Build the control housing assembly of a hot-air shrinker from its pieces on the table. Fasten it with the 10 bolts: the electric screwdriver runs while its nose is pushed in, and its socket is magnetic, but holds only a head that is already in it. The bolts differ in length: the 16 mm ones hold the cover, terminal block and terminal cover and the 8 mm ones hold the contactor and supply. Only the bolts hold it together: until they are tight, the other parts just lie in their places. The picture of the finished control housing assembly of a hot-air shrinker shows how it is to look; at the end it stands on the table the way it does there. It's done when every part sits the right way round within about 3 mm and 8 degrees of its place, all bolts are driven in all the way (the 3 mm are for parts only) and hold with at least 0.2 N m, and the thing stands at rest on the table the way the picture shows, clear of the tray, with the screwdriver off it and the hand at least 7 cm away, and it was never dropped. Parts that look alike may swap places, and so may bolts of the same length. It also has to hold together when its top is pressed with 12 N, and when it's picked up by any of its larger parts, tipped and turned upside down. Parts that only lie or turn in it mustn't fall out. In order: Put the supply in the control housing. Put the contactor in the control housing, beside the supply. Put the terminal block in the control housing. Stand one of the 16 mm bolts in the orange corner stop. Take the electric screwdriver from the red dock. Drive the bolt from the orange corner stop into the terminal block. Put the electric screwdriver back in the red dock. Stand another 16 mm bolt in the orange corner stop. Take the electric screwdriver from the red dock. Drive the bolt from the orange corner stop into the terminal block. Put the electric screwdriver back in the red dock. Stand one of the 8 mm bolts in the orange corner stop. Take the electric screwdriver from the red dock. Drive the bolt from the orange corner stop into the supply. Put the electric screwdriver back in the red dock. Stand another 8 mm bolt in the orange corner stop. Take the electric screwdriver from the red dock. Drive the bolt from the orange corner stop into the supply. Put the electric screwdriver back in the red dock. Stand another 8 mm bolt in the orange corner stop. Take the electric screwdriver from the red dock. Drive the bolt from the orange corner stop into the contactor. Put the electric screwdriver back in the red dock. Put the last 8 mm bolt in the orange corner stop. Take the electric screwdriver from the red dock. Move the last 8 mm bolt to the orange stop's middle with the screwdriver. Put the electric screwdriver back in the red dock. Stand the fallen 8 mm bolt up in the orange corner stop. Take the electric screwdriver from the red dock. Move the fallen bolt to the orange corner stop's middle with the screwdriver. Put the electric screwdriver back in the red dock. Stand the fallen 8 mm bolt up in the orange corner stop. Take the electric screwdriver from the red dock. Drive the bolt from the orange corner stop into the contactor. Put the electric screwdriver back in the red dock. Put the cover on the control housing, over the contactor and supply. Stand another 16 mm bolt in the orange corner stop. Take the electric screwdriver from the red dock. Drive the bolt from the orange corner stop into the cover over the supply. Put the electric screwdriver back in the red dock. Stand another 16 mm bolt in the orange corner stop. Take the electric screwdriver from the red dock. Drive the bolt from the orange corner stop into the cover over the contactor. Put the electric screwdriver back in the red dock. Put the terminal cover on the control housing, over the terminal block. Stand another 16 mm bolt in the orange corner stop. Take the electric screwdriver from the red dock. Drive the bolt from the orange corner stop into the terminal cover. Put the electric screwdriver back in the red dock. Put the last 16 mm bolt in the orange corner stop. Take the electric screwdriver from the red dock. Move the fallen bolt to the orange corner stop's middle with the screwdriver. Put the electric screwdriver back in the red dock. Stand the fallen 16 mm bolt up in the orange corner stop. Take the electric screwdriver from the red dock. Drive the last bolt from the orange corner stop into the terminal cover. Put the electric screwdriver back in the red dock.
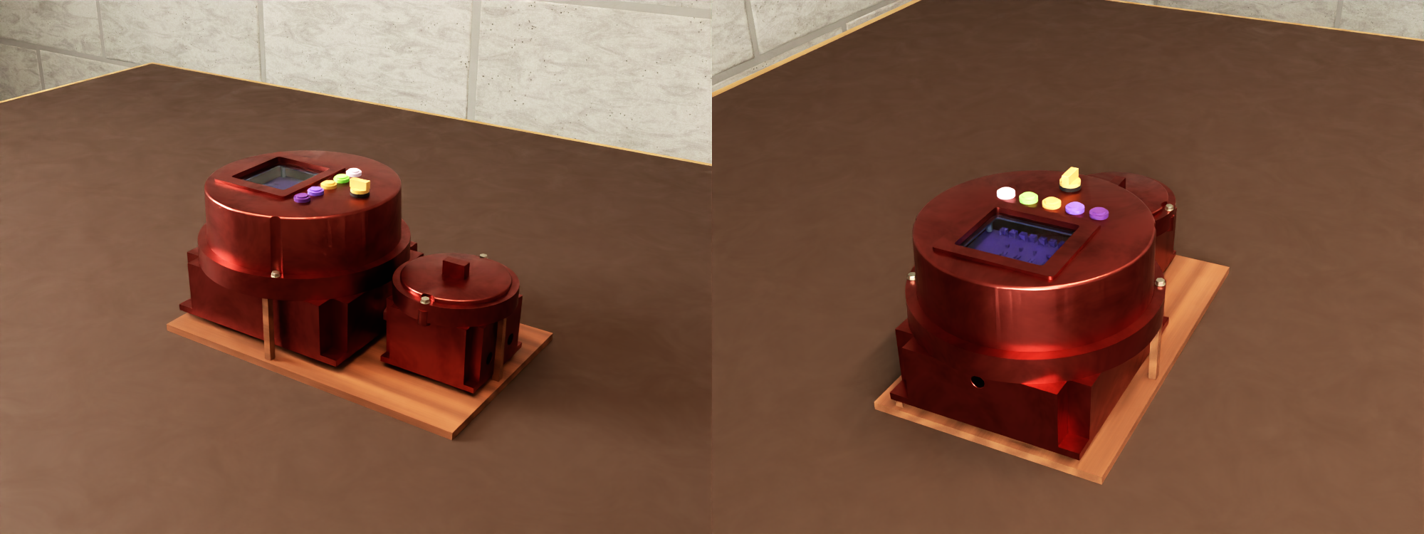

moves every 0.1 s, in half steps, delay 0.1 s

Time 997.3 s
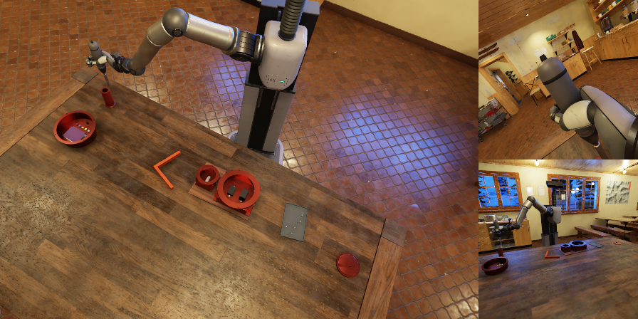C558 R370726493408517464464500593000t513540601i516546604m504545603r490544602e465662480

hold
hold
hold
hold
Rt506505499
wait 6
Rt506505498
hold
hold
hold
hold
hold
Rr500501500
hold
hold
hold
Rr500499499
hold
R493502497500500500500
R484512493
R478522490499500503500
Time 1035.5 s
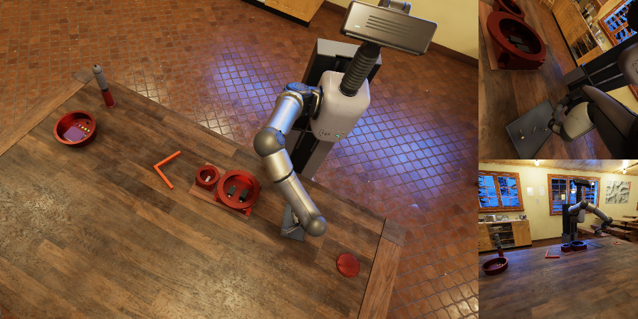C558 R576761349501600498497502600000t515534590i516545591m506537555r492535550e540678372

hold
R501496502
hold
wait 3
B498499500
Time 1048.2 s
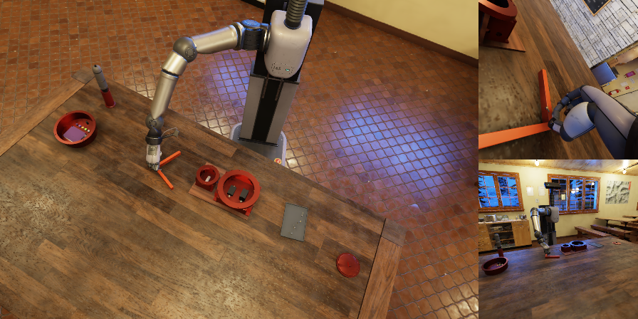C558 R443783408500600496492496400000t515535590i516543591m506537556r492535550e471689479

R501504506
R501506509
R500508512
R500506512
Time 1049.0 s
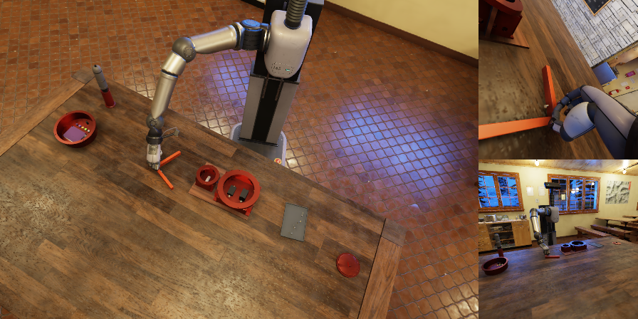C558 R443786410500600496492496400000t515535590i516543591m506537556r492535550e470691481

R503506501
R503506501
hold
R503498501
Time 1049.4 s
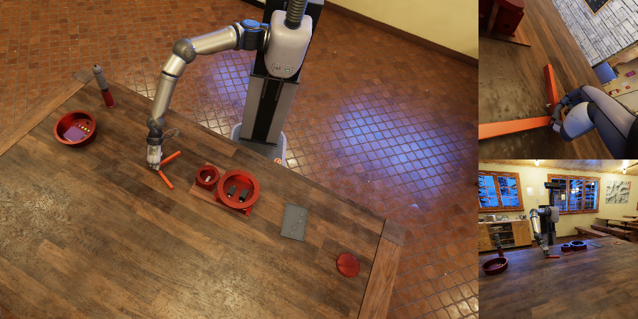C558 R443787410500600496492496400000t515535590i516543591m506537556r492535550e470692481

hold
hold
hold
R501498502
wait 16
R502498499
hold
R501498497
hold
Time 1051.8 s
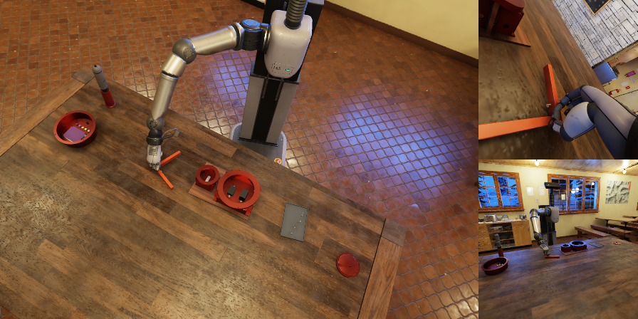C558 R443787410500600496492496400000t515535590i516543591m506537556r492535550e470692481

hold
Rr500500501
Rm500499501
hold
Rt500500499i499500500m500500502r500500501
Rt500498500i500502501m499500504r500499503
Rt499497501i499503501m499500505r500499504
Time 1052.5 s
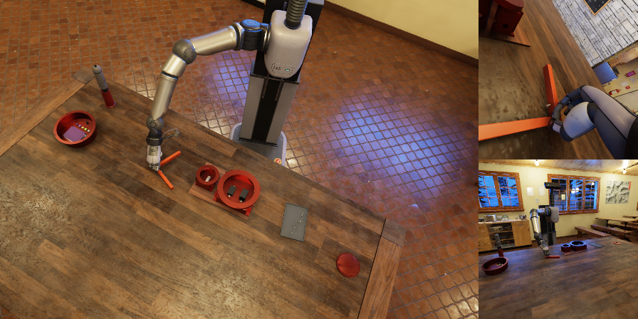C558 R442787410500600496492496400000t515535590i516544591m506537558r492535551e470693480

R503498501t500497501i500503501r500499504
Ri499503501
hold
Rt500498500i499502500
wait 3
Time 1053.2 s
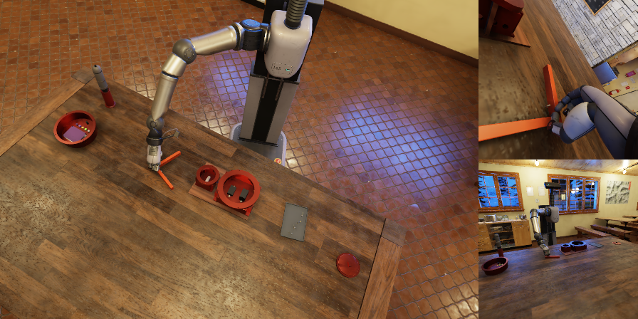C558 R443787410500600496492496400000t515531590i515548591m505537562r492534556e470692480

R504498500
hold
Rt500500501
hold
Ri500499500
hold
R503500501
hold
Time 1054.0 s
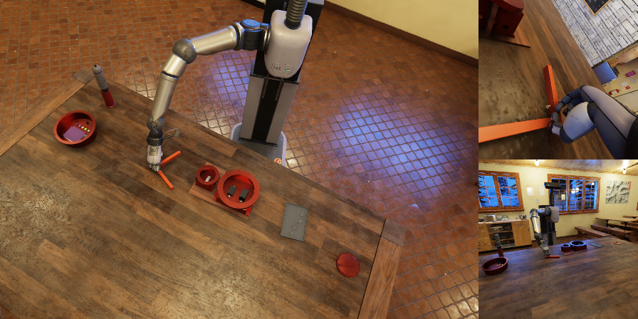C558 R443787410500600496492496400000t514531591i515547592m505537562r492534556e470692480

R504500500
hold
Rt500501500
hold
Rt500504500i500495500
Rt500504500
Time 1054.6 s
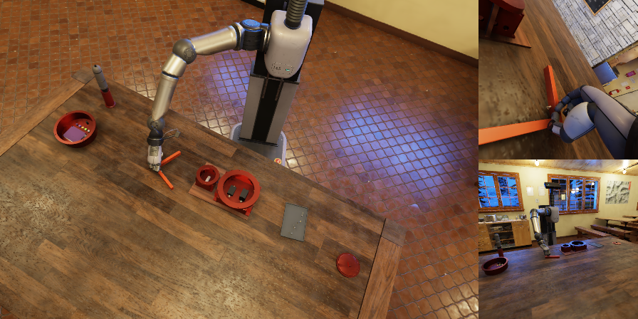C558 R443787410500600496492496400000t514532590i515547592m505537562r492534556e470692480

Rt500504500
R501498502t501502499i501498499r500500499
Rt501503498i501497498m500500498r500500498
Rm500500497r500500497
Rt500502499i500498499m500500498r500500498
Rt500499500i500500499m501500500r500500501
Rt500497500i499503500m500500502
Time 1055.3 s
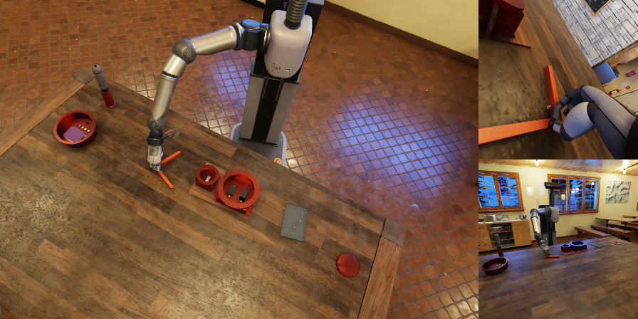C558 R443787410500600496492496400000t514535590i516544592m505536560r492534553e470692480

Rt500496500i499504500r500500502
Rm500500502
Rm500500501
Rt500497500i500503500
hold
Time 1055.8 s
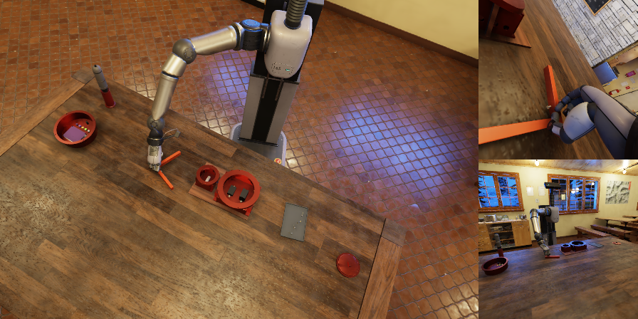C558 R443787410500600496492496400000t514531590i515548592m505536562r492534555e470692480

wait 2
Rt500498500i499501500
Rt500497501
R503496501
R504490502t500499501i500501500
R503482501
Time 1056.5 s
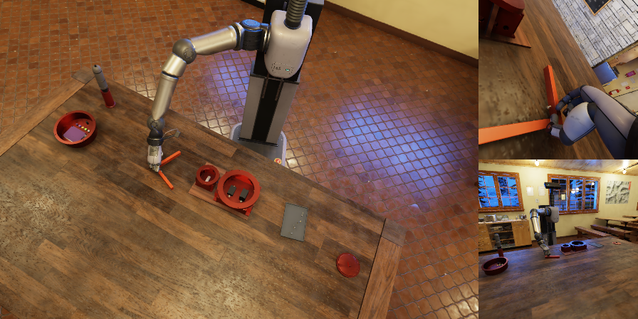C558 R443787410500600496492496400003t514527590i515551592m505536562r492534555e470692480

R498474501
R496470500
R494472501
R494478501
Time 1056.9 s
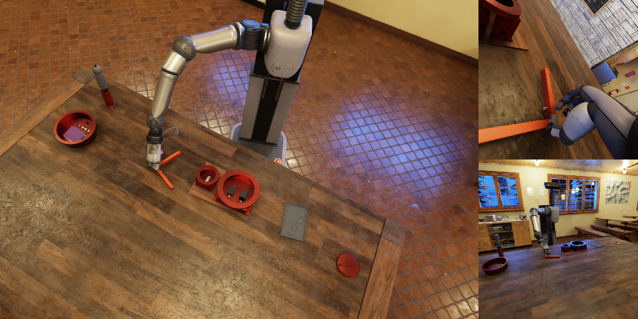C558 R443783410500600496492496400004t514527591i515552592m505536562r492534555e470689481

hold
hold
hold
hold
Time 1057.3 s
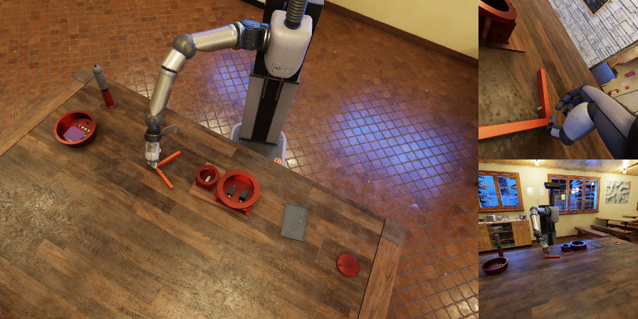C558 R442781410500600496492496400004t514527591i515552592m505536562r492534555e470687481

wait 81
R503494501
R503482501
R503468501
R503458501
R503458501
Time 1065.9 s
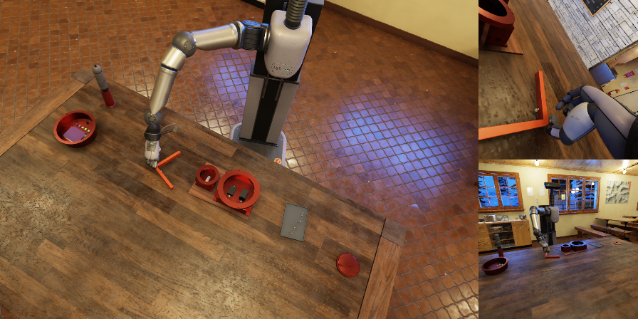C558 R442777410500600496492496400004t514527591i515552592m505536562r492534555e470685481

R501470502
hold
hold
hold
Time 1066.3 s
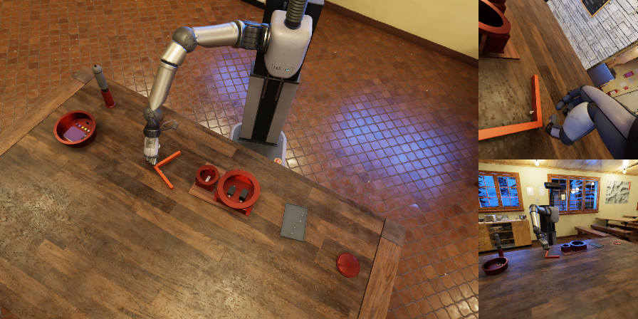C558 R442773410500600496492496400004t514527591i515552592m505536562r492534555e471681482

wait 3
B504500495
B513499482
B524497465
B534495450
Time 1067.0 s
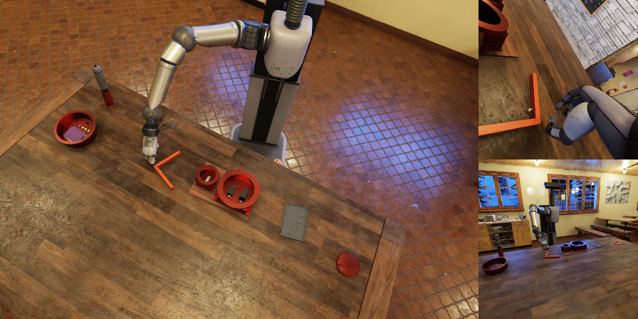C558 R439772411499600496489496401004t514527591i515552592m505536562r492534555e469681482

B542493440
B546492435
B545493436
B541494441
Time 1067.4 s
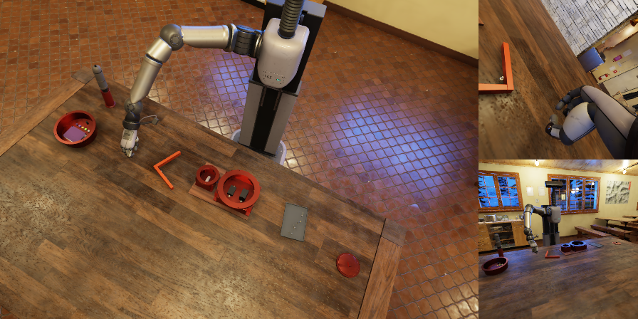C558 R415773419499600496473496404004t514527591i515552592m505536562r492534555e457681484

R504496502500500500500 B533495452
B523497467
B510499484
hold
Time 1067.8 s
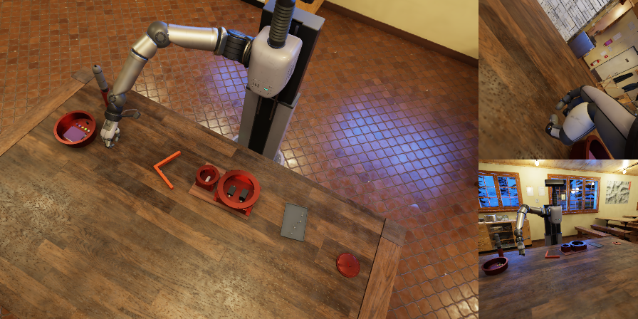C558 R396773429499600497459497409004t514527591i515552592m505536562r492534555e448681487

hold
hold
hold
hold
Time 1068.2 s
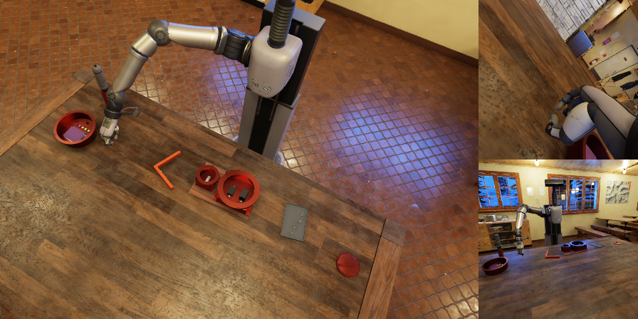C558 R396773430499600497458496409004t514527591i515552592m505536562r492534555e448681488

hold
hold
hold
hold
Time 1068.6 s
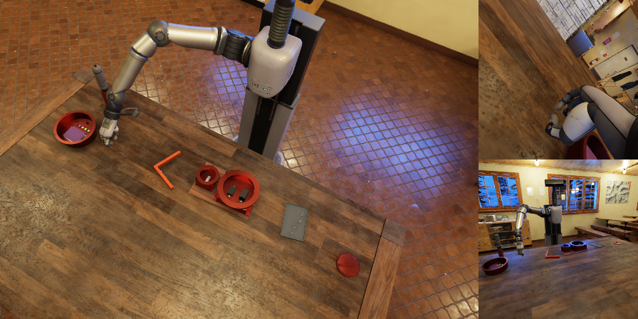C558 R396773430499600497458496409004t514527591i515552592m505536562r492534555e448681488

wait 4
Ri500501501
Rt500495506i499508508m500500507r500499503
Rt500482513i499521514m499510528r499500519
Rt501471513i501529512m498535540r498520541
Rt499470506i503526504m499546533r498544544
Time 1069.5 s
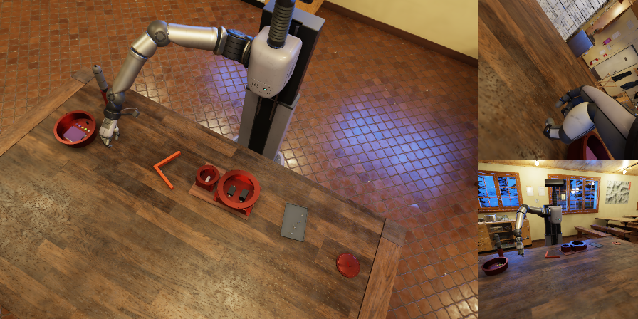C558 R396773430499600497458496409023t515517601i514566604m504539580r491532567e448681488

Rt498479500i502516499m499540516r499554527
Rt498489498i502508498m500525503r499540507
Rt499495499m500512500r500518499
Rr500507498
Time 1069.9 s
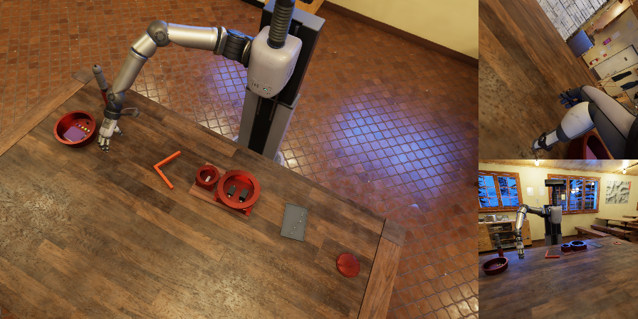C558 R396773430499600497458496409081t513491603i517588604m503586606r490586603e448681488

Rr500503499
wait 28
Rt500502501i500498501m500498500r500498500
R500494507497502499500t500500501i501500500m500500499r500501500
R500486519496504498500t500502501i500498501m500498500r500498500
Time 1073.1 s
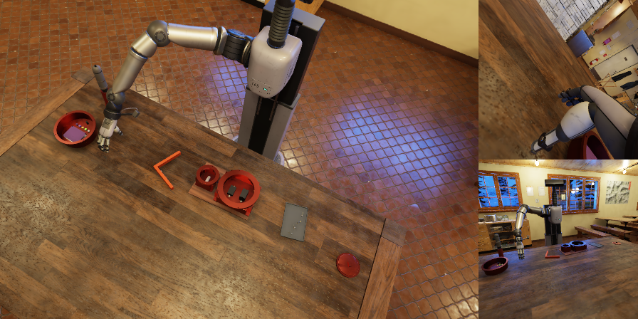C558 R396773430499600497458496409081t513490603i517589604m503589605r490589602e448681488

R494472539492508495500t500499500i501500500m500501500r500501500
R490458560488512491500t500501500i500499500m500499500r500498500
R486444579482516490500i500501500
R484434592478518488500i500499500m500498500
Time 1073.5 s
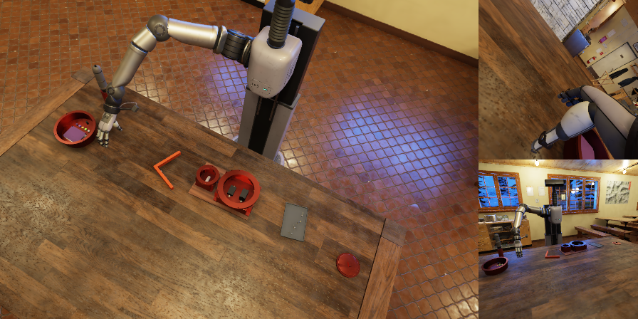C558 R395769436501600492454494411081t513491604i518587605m503588605r490589602e447678495

R485428597474520485500
R486428598473522484500t500501500m500498500r500499500
R484428595472522482500i500499500m500499500e526466564
R480430590472524482500t500502501m500498500r500498500e524460535
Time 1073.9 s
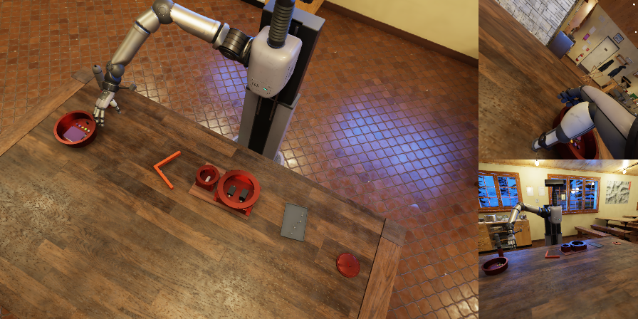C558 R392757452507597477443485419081t513492604i518586605m503586605r490587602e450673513

R476430576472526482500i500499500e519458512
R479434560471526483500t500502500i500498500e515464502
R481440542471526483500t500502500m500499500r500498500e511472495
R483446525471526483500i500498500m500499500r500499500
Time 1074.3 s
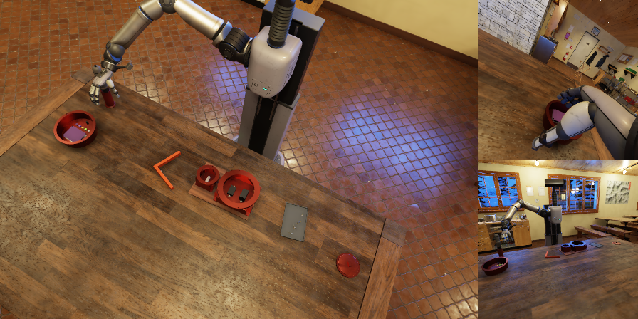C558 R389745466512590458429478433078t513494604i518584605m504585605r490585602e455666518

R481452512470526481500t500503501i500497501m500498501r500498500e505488492
R481456507470526481500t500502500i500498500m500499500r500499500e501490490
R478456514471526483500t500504500i500498500m500499500r500497500e502490487
R476454522471526483500t500509501i500495501m500498500e502492492
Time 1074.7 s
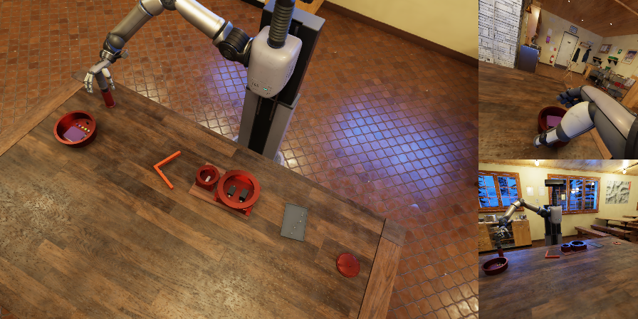C558 R386735469513579440417475450073t513496605i518581606m504583605r490584602e456663517

R474452542471526483500t500515501i500492501m500495500e502494492
R474450561470526481500t500498500i500501500m500498500e501494490
R473454582470526481500e497500488
R474460598471526483500e493510488
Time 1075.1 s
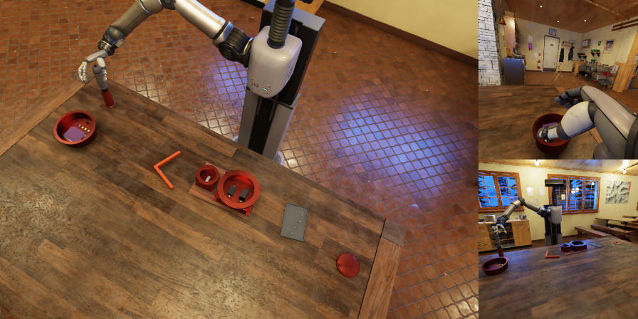C558 R381727475510564424408477469058t513507606i518575606m504580605r490581602e456661515

R477478606471526483500e485526491
R481502606471524483500e477542498
R489536596471524483500e474560507
R495568583471526483500
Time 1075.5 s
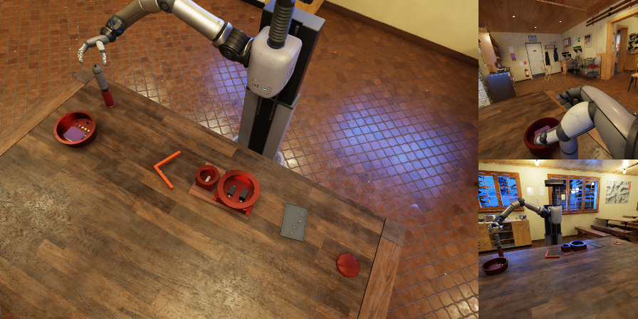C558 R376722493503548413402483488070t513498605i518581606m504580605r490581602e454665513

R501592563472524485500
R505606539474522485500
R508610521478520488500
R510604508483516487500
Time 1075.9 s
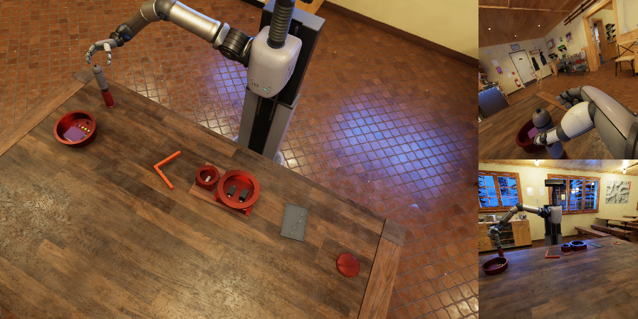C558 R376736506494532406400492504070t513498605i518581606m504580605r490581602e451678520

R510586501488512491500
R511564498491510494500
R508540497493506497500
hold
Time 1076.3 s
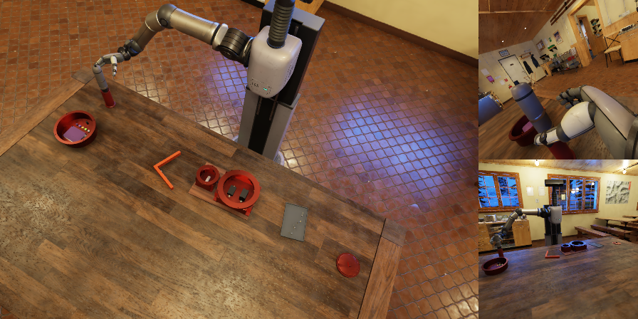C558 R377752507487524404401499513070t513498605i518581606m504580605r490581602e451690526

hold
hold
hold
hold
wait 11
